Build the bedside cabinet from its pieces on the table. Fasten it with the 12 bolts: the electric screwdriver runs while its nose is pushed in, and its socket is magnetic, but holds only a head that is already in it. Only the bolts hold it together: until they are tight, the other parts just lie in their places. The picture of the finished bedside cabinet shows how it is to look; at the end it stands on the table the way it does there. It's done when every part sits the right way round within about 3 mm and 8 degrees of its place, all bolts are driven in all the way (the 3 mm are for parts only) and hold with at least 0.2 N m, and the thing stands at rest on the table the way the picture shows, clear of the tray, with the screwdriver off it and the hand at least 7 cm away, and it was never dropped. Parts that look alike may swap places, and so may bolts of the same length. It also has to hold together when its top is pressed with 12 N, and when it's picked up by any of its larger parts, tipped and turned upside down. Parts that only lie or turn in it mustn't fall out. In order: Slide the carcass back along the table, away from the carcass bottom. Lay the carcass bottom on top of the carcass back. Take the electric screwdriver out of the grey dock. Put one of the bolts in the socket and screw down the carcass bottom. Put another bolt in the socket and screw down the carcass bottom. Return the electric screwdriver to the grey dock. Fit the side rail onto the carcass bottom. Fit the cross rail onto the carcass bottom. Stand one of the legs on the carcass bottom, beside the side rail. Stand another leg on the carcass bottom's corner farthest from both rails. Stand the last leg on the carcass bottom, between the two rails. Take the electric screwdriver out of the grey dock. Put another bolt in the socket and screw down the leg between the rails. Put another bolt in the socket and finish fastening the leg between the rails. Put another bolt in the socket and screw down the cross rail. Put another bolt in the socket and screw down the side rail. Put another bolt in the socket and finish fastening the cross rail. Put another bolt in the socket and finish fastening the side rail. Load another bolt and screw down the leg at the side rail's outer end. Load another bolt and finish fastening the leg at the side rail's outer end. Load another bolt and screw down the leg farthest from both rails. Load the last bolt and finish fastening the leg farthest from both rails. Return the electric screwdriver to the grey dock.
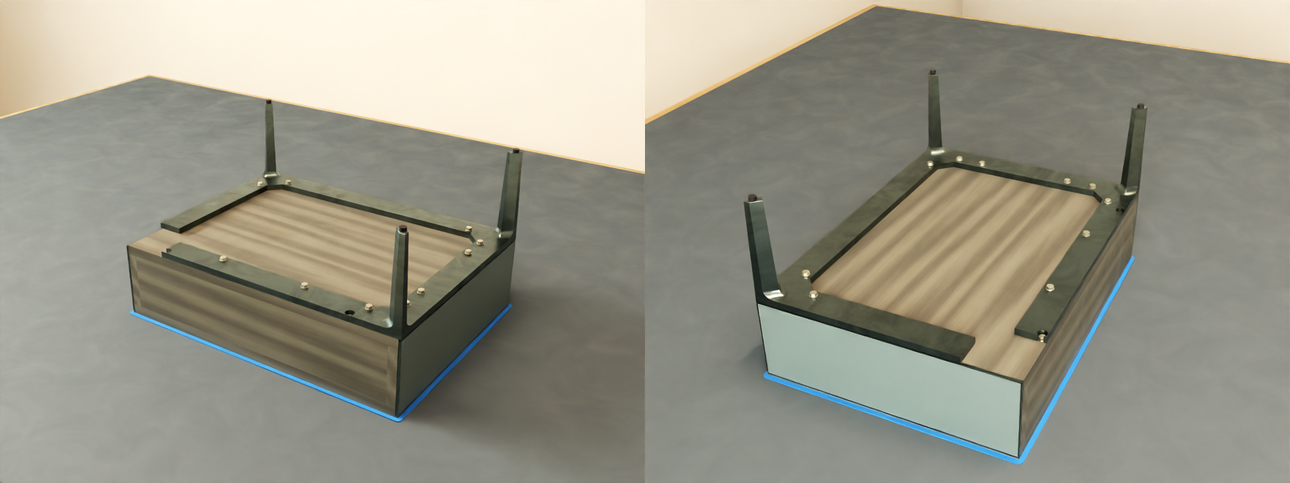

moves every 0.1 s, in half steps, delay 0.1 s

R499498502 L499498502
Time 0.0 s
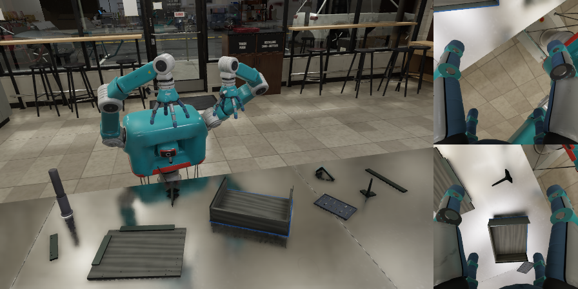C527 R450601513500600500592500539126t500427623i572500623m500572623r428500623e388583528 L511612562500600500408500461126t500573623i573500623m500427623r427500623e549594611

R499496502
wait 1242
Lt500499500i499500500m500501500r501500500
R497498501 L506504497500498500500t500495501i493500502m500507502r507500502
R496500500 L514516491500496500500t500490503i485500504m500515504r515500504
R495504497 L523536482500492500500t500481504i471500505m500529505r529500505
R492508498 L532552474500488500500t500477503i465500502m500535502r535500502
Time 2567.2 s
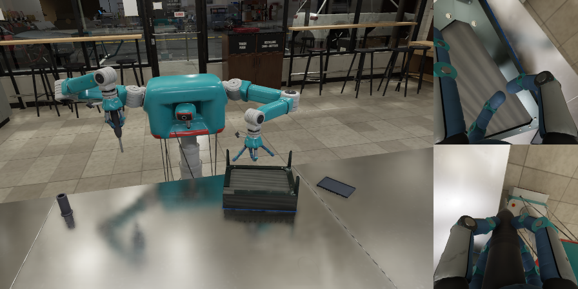C527 R385616538501600502538498592024t500481622i518500622m500519622r481500622e323585569 L538666541500600500483500599007t500510611i592500612m500490611r403500608e588612593

Rm503466475
Ri466499475m503466475r535499474
Ri466499475m503466475r535499474
Ri466499475m503466475r535499474
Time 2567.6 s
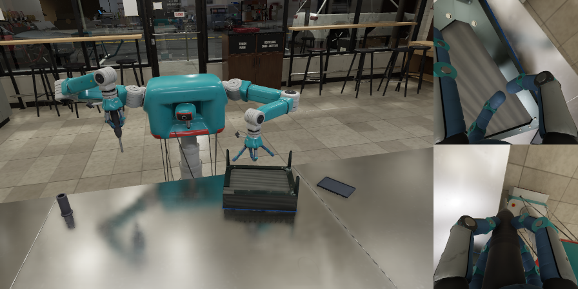C527 R385616538501600502538498592024t500481622i518500622m500519622r481500622e323585569 L538666541500600500483500599007t500510611i592500612m500490611r403500608e588612593

Ri466499475m503466475r535499474
Ri466499475m503466475r535499474
Ri466499475m503466475r535499474
Ri466499475m503466475r535499474
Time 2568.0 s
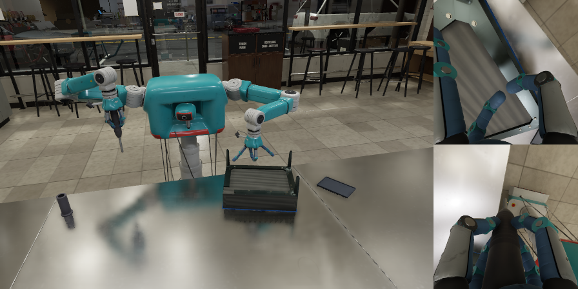C527 R385616538501600502538498592024t500481622i518500622m500519622r481500622e323585569 L538666541500600500483500599007t500510611i592500612m500490611r403500608e588612593

Ri466499475m503466475r535499474
Ri466499475m503466475r535499474
Ri466499475m503466475r535499474
Ri466499475m503466475r535499474
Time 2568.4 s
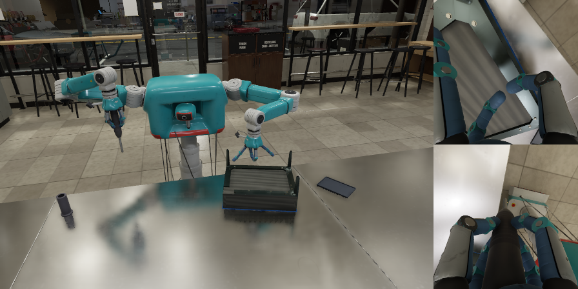C527 R385616538501600502538498592024t500481622i518500622m500519622r481500622e323585569 L538666541500600500483500599007t500510611i592500612m500490611r403500608e588612593

Ri466499475m503466475r535499474
Ri466499475m503466476r535499474
Ri466499475m503466476r535499474
Ri466499475m503466476r535499474
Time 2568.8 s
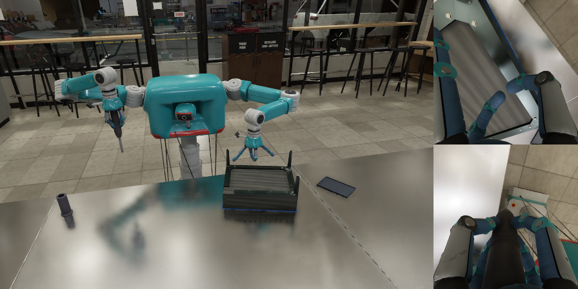C527 R385616538501600502538498592024t500481622i518500622m500519622r481500622e323585569 L538666541500600500483500599007t500510611i592500612m500490611r403500608e588612593

Ri466499475m503466475r535499474
Ri466499475m503466476r535499474
Ri466499475m503466476r535499474
Ri466499475m503466476r535499474
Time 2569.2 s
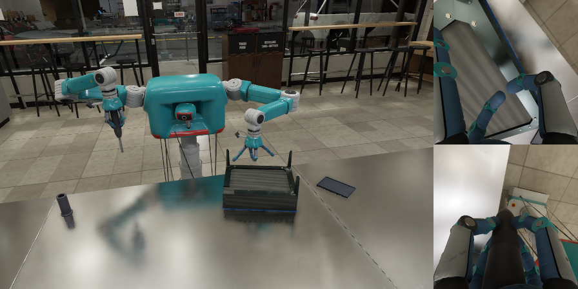C527 R385616538501600502538498592024t500481622i518500622m500519622r481500622e323585569 L538666541500600500483500599007t500510611i592500612m500490611r403500608e588612593

Ri466499475m503466476r535499474
Ri466499475m503466476r535499474
Ri466499475m503466476r535499474
Ri466499475m503466476r535499474
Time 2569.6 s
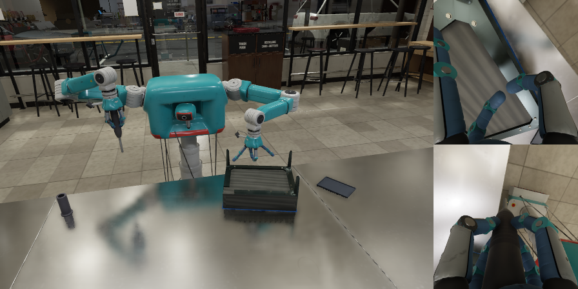C527 R385616538501600502538498592024t500481622i518500622m500519622r481500622e323585569 L538666541500600500483500599007t500510611i592500612m500490611r403500608e588612593

Ri466499475m503466476r535499474
Ri466499475m503466476r535499474
Ri466499475m503466476r535499474
Ri466499475m503466476r535499474
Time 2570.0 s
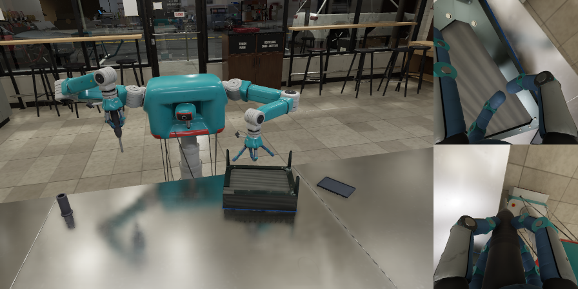C527 R385616538501600502538498592024t500481622i518500622m500519622r481500622e323585569 L538666541500600500483500599007t500510611i592500612m500490611r403500608e588612593

Ri466499475m503466476r535499474
Ri466499475m503466476r535499474
Ri466499475m503466476r535499474
Ri466499475m503466476r535499474
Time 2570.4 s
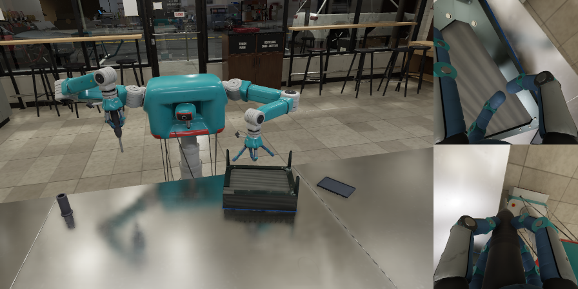C527 R385616538501600502538498592024t500481622i518500622m500519622r481500622e323585569 L538666541500600500483500599007t500510611i592500612m500490611r403500608e588612593

Ri466499475m503466476r535499474
Ri466499475m503466476r535499474
Ri466499475m503466476r535499474
Ri466499475m503466476r535499474
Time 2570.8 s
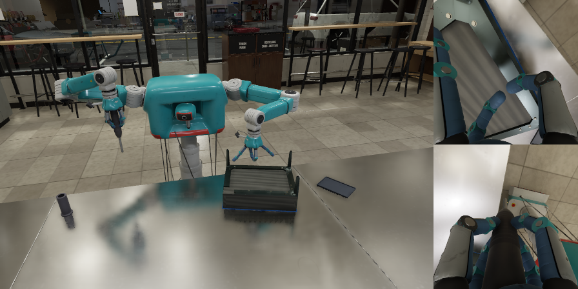C527 R385616538501600502538498592024t500481622i518500622m500519622r481500622e323585569 L538666541500600500483500599007t500510611i592500612m500490611r403500608e588612593

Ri466499475m503466476r535499474
Ri466499475m503466476r535499474
Ri466499475m503466476r535499474
Ri466499475m503466476r535499474
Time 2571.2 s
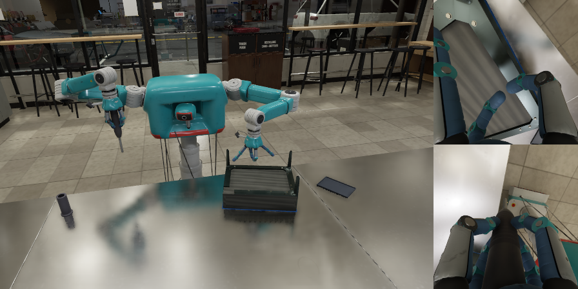C527 R385616538501600502538498592024t500481622i518500622m500519622r481500622e323585569 L538666541500600500483500599007t500510611i592500612m500490611r403500608e588612593

Ri466499475m503466476r535499474
Ri466499475m503466476r535499474
Ri466499475m503466476r535499474
Ri466499475m503466476r535499474
